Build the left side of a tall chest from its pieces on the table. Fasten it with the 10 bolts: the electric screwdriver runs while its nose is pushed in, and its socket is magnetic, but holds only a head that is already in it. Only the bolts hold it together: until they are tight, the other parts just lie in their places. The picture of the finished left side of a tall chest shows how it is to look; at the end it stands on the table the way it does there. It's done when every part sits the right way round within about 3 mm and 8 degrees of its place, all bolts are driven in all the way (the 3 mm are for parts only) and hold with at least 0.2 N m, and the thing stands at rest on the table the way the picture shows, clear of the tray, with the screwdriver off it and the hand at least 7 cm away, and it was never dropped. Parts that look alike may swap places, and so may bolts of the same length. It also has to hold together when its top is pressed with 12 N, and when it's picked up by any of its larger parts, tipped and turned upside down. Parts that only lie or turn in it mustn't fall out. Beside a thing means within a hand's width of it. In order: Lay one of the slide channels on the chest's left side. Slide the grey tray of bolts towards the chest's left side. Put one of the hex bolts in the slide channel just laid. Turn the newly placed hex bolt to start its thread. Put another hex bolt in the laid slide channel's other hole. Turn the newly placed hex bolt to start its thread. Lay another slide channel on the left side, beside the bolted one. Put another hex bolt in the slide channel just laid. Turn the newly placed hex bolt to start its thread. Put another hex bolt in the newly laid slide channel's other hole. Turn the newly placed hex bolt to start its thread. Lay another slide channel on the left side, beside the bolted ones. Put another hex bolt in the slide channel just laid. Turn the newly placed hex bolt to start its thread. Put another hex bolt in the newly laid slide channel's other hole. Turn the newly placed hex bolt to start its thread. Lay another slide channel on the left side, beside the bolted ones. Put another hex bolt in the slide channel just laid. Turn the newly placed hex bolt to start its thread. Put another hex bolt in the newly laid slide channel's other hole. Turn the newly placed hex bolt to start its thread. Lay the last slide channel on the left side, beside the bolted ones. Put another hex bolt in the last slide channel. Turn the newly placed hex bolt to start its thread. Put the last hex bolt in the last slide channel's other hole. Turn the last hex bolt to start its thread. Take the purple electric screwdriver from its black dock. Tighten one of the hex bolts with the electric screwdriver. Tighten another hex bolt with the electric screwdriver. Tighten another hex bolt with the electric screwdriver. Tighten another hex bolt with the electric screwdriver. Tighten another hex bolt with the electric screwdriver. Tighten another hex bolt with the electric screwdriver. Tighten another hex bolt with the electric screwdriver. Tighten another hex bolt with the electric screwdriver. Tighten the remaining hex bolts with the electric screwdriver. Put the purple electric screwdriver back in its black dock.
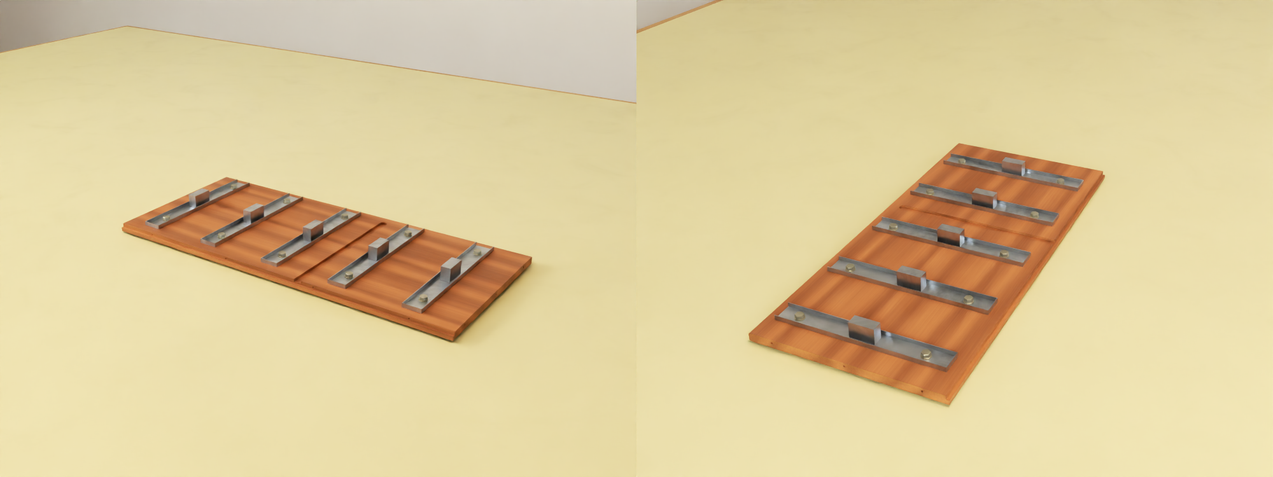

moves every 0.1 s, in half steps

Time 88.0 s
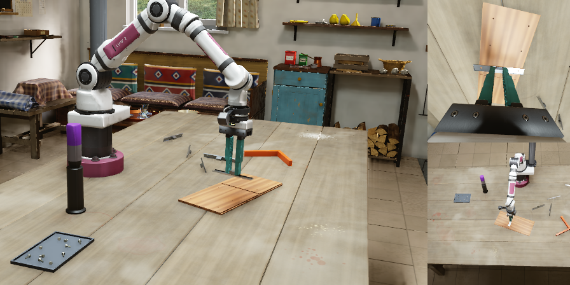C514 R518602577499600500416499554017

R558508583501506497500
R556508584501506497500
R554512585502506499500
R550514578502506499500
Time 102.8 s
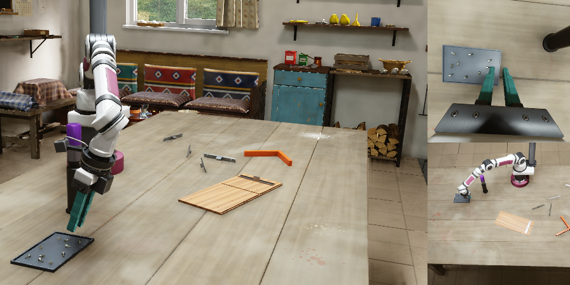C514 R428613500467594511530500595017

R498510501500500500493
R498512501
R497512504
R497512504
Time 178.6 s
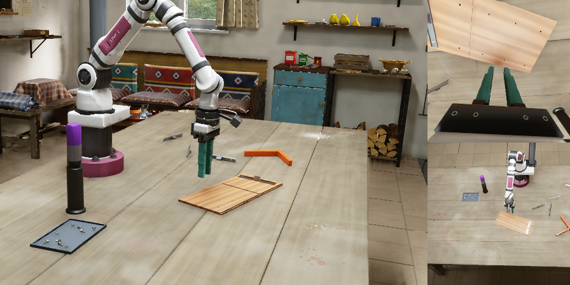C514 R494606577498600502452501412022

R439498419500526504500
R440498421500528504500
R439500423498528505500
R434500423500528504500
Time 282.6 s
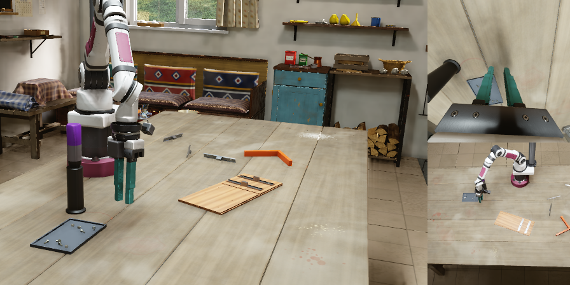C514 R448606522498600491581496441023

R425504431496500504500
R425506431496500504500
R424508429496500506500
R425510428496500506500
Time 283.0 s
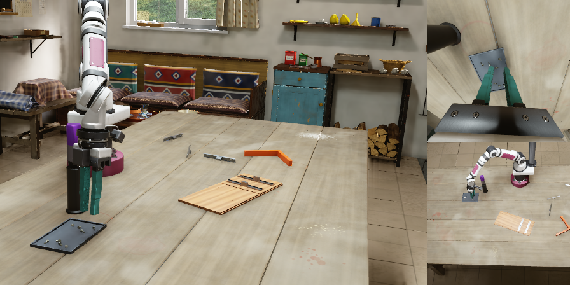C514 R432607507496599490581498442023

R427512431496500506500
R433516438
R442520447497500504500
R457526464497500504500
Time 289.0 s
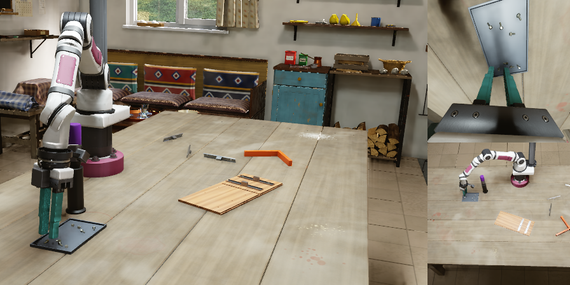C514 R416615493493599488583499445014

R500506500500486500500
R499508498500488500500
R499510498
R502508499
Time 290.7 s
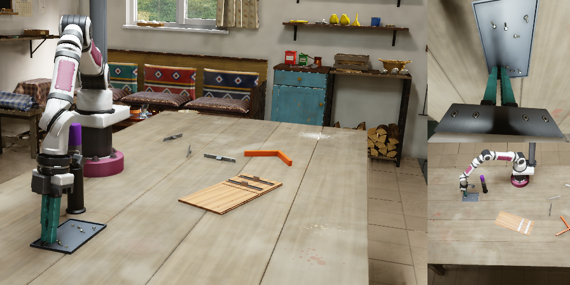C514 R416618492494599487587499452006

hold
hold
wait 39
R501490502499506494500
R502476504499514485500
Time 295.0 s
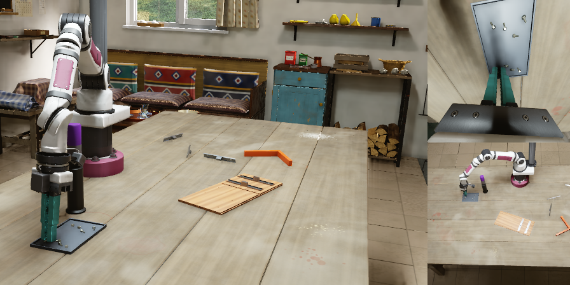C514 R416616493497599487586496449006

R503476505502526468500
R504482507502538452500
R505490511508546440500
R506494512514548435500
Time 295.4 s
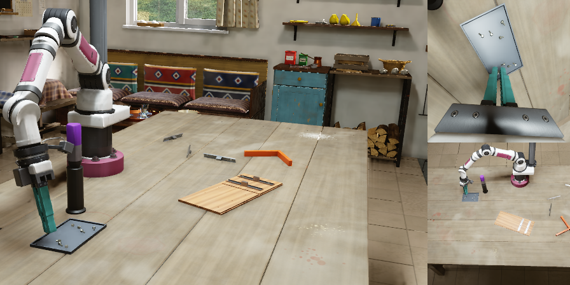C514 R417613495529595487560472426006

R506496512520548434500
R506498512525546434500
R506498512531544433500
R505498513535540433500
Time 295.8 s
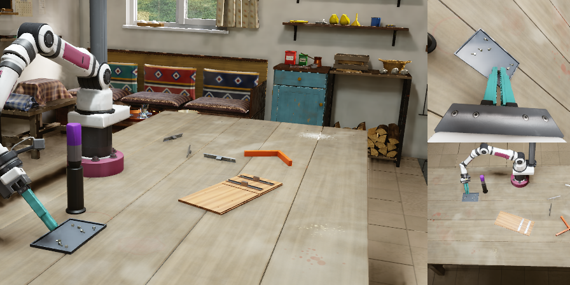C514 R419612498567573488516470406006

R506500512537534436500
R506502512536526443500
R504504512533520454500
R502506508527514464500
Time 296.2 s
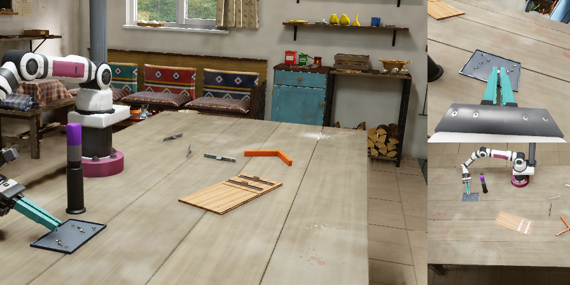C514 R420613500588546489490495401006

R503506505516508478500
hold
hold
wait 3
R500502500
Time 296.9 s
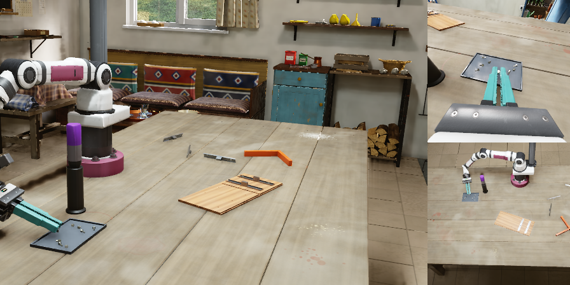C514 R420613501591541489488500401006

R500504500
R502506499
R502506499
R502504499
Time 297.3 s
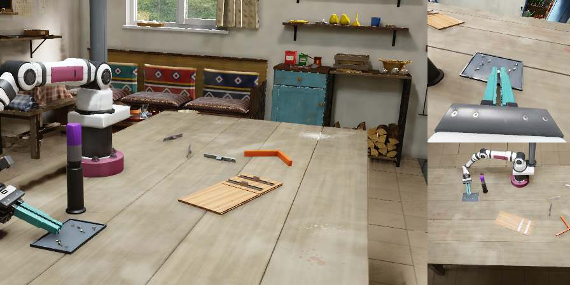C514 R420614501591541489488500401006

R500504500
R498506501
hold
R500504500
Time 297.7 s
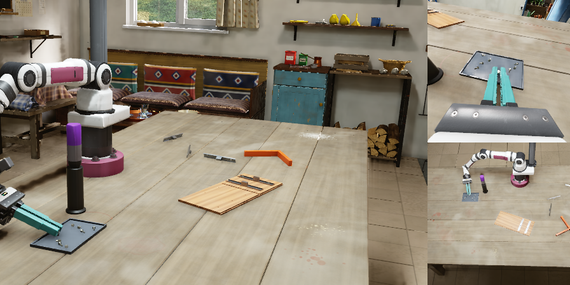C514 R420615501591541489488500401006

R500504500
R500500500
hold
hold
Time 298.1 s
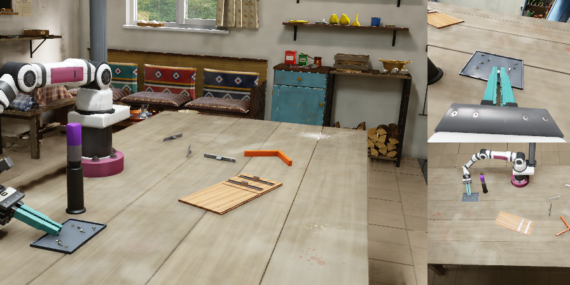C514 R420615501591541489488500401006

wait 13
R500500500500500500520
hold
R501500502
hold
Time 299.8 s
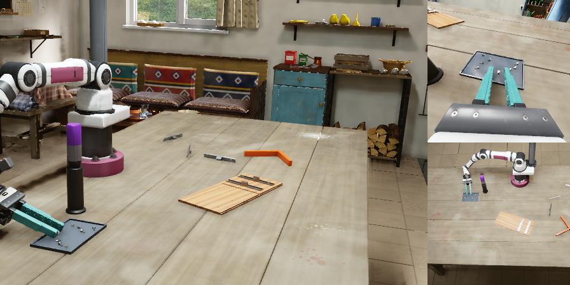C514 R420615501591541489488500401026

hold
hold
hold
R500498500494494510500
R500496500483488524500
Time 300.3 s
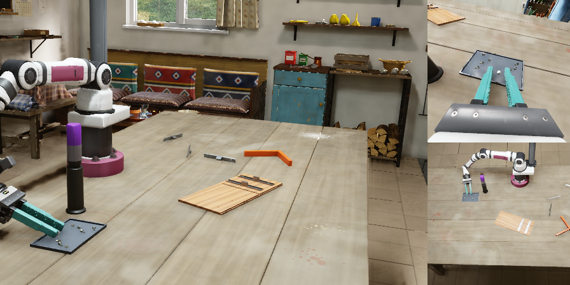C514 R420615501589545490491496400026

R500496500474482542500
R500498500468474557500
R500498500467464564500
R499498498469456567500
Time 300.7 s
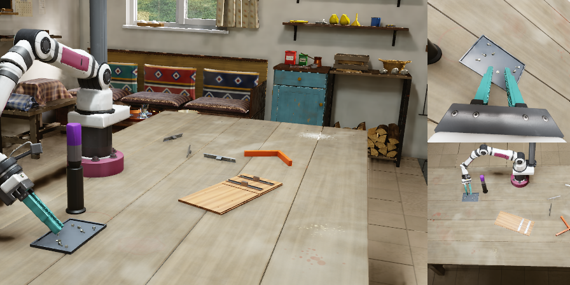C514 R420615501564576493520474406026

R497498499474452567500
R498500501480448566500
R498498501487448563500
R498498501493452557500
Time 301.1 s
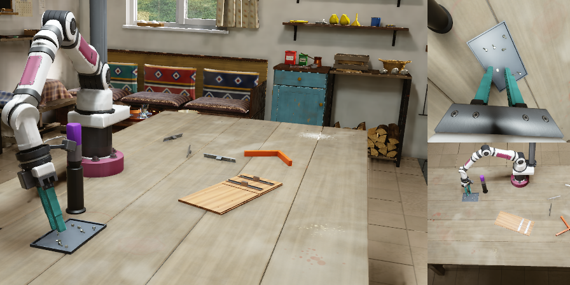C514 R420614501524597497565482426026

R499498498498460548500
R499500498501468538500
R498500501501480524500
hold
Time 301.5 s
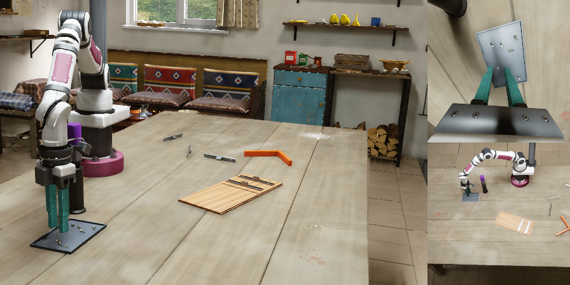C514 R419614500500600499581499441026

hold
hold
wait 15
R499500498500500500488
R499504498
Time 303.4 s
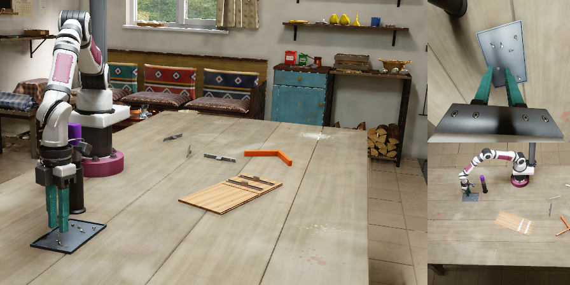C514 R419614500500600500580500440026

R498508501
R496508502
R498506501
R500504500
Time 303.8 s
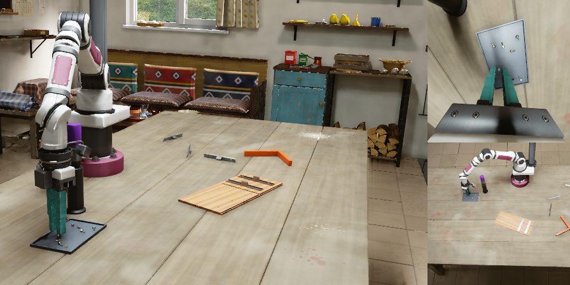C514 R419616501500600500580500440014

hold
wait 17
R500500500500500500486
hold
hold
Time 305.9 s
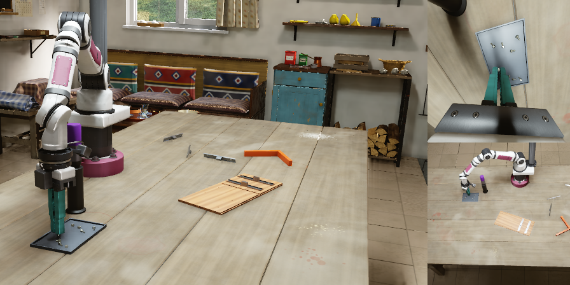C514 R419616501500600500580500440005

hold
hold
hold
hold
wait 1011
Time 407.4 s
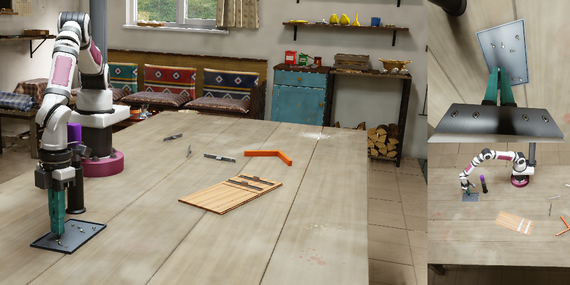C514 R419616501500600500580500440004

R502494499500498500500
R511476504500492500500
R525462510500480500500
R548462520502462499500
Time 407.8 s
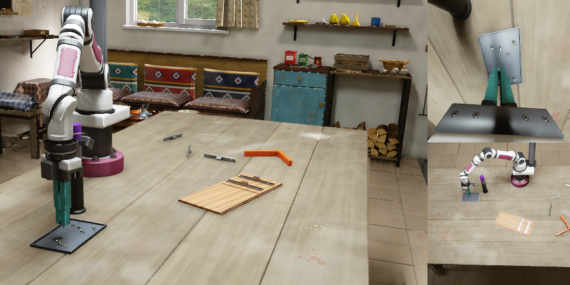C514 R423610502500600499587499450004

R571470529502444499500
R584476538502430499500
R589480547502420499500
R586486555502412499500
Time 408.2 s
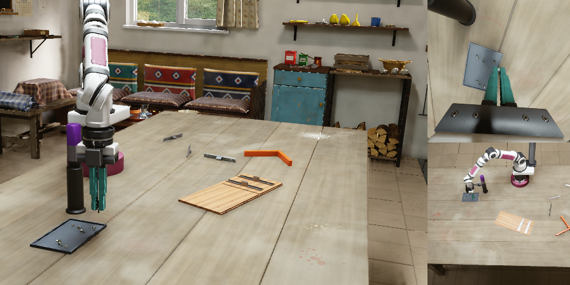C514 R441605511500600499600500503004

R579490559502408499500
R572494558502408499500
R566496559502410499500
R559498560502410499500
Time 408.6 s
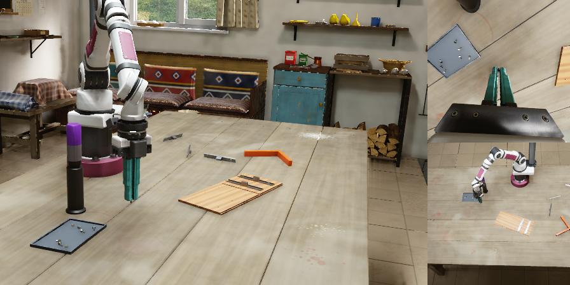C514 R457604523500600499575501566004

R557500563502408499500
R552502563502408499500
R549502561502408499500
R549502561502408499500
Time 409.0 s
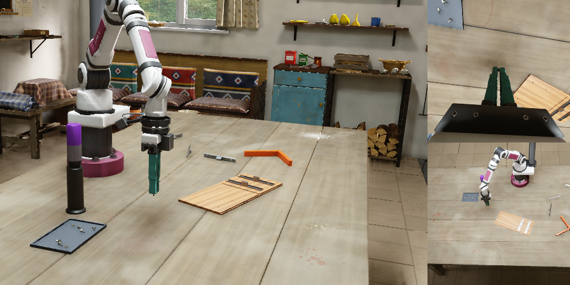C514 R468604537500600499515501599004

R549502561502410499500
R547504561502410499500
R548506563502408499500
R548506563502408499500
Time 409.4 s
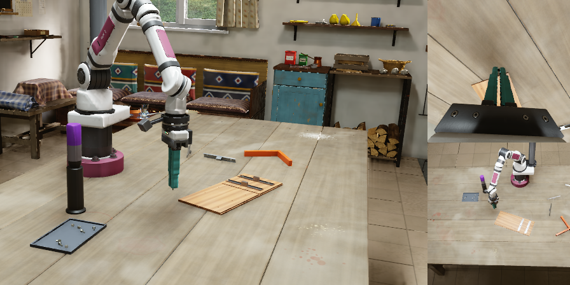C514 R479605551499600499448500586004

R544506565502408499500
R544506565502408499500
R548506568502408499500
R549506570502410499500
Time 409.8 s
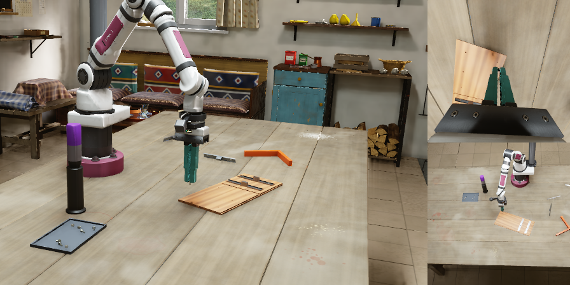C514 R489606565499600499406500533004

R548504572502410499500
R547504575502408499500
R550506578502408499500
R554508580504410498500
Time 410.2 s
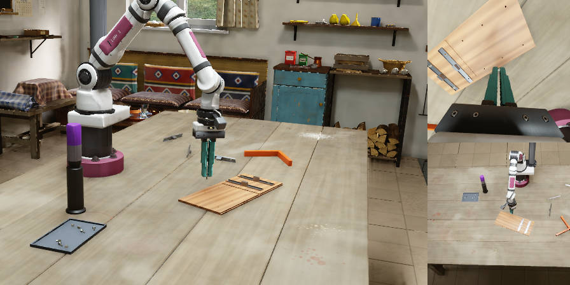C514 R500607582499600498406499465004

R557510581504416498500
R555510578502428499500
R547514570502440499500
R536520553504456498500
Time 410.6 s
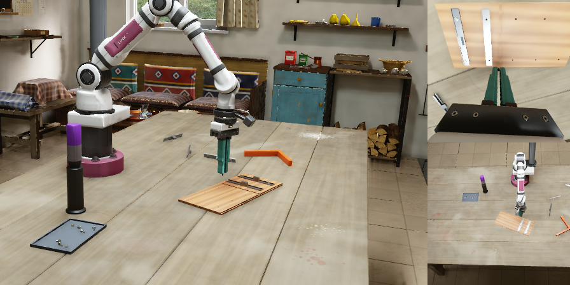C514 R510609598499600499435499424004

R523524536504470498500
R511516517
R504506504
R500502500500500500500
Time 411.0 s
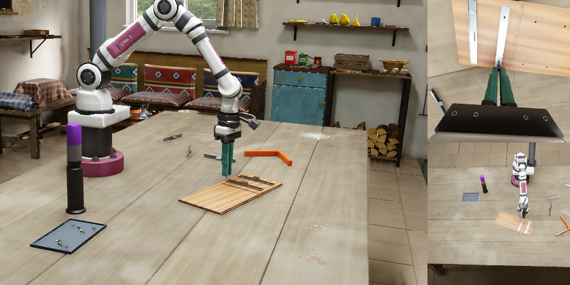C514 R512612601500600500443500418004

R500500500
hold
hold
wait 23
R504500498
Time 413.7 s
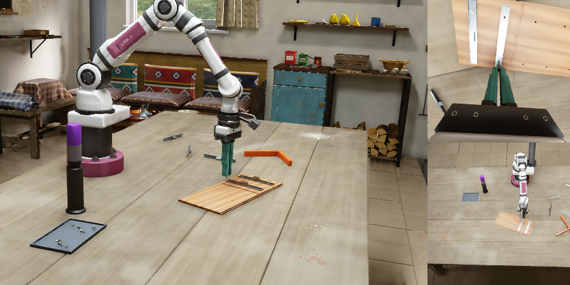C514 R512612601500600500443500418004

R511502495
R514502493
R514504493
R512506494
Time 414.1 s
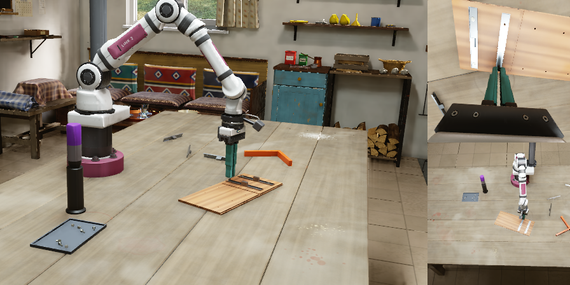C514 R515613600500600500443500418004

R507506496
R504502498
hold
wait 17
R500502500
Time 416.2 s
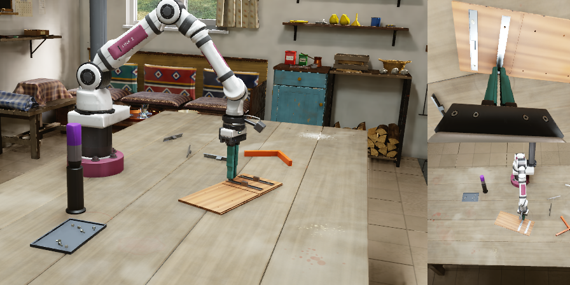C514 R516613599500600500443500418004

R500504500
R500506500
R501506502
R501504502
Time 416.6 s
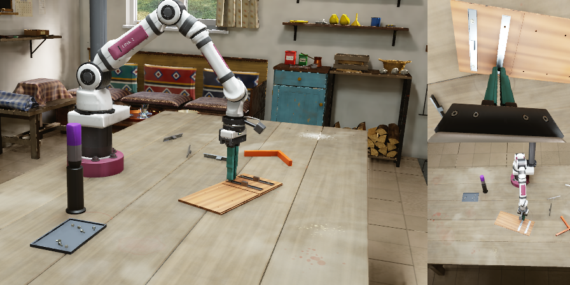C514 R516614600500600500443500418004

R500500500
hold
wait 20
R498500501
R497502499500498500500
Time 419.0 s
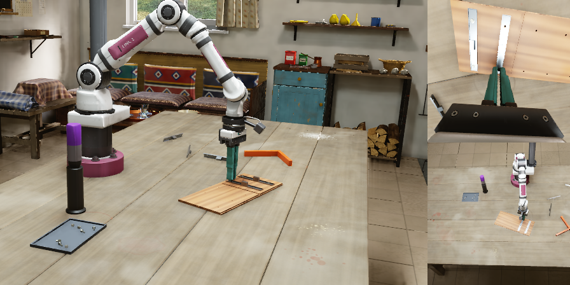C514 R516614600500600500443500418004

hold
R500502500
R500502500
R500502500
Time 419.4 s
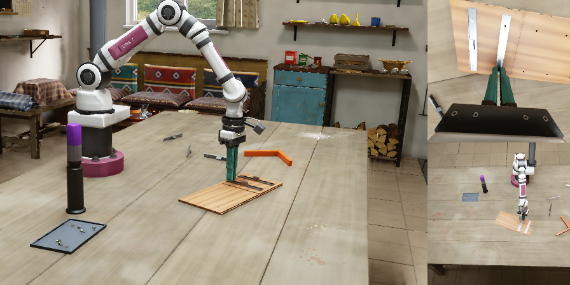C514 R516615599500600500443500418004

R500502500
R500502500
R501502502
R501502502
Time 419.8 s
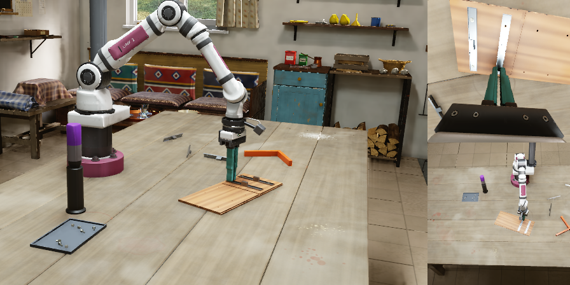C514 R516615600500600500443500418004

R500502500
R498504501
hold
R497502499
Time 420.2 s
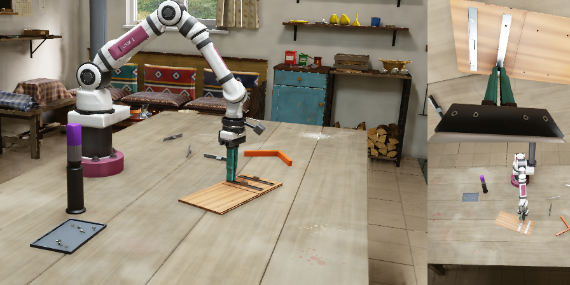C514 R516615600500600500443500418004

hold
R500502500
hold
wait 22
R499504498
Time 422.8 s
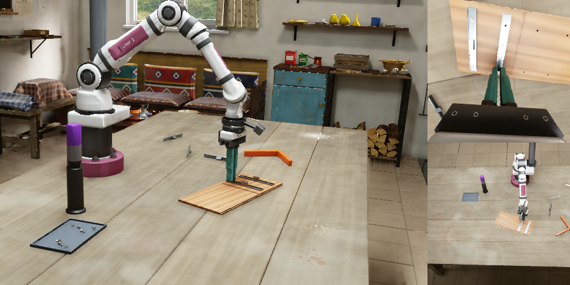C514 R516615600500600500443500418004

hold
R500504500
hold
hold
R498504501
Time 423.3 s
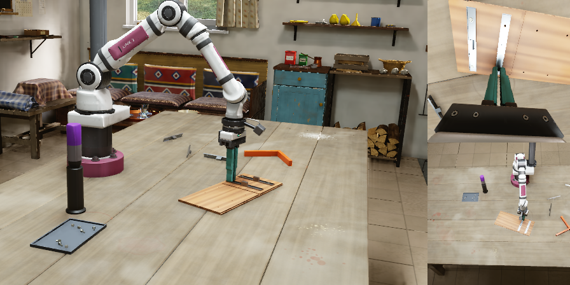C514 R516616599500600499443500418004

hold
R499504498
hold
hold
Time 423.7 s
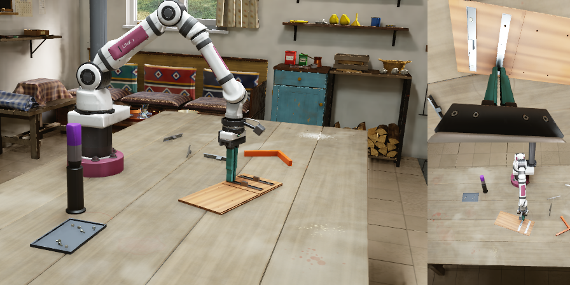C514 R516616599500600500443500418004

R502504499
hold
hold
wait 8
R503504501499510498500
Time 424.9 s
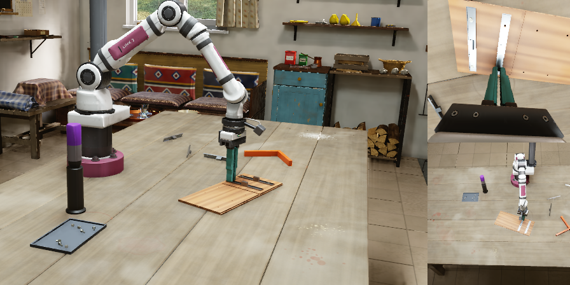C514 R516616599500600500443500418004

R503504501499548498500
R500504500499586498500
R500502500499602498500
R500504500500604500500
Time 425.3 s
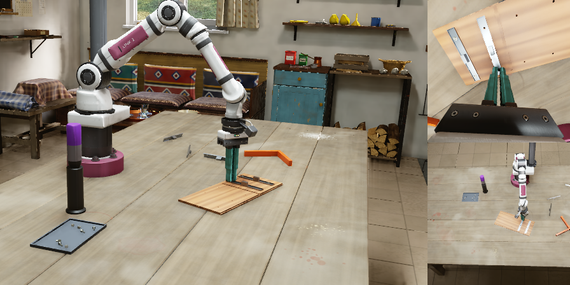C514 R516616599501600499409500459004

R500504500500604500500
R500504500500604500500
R500504500500606500500
R500504500500606500500
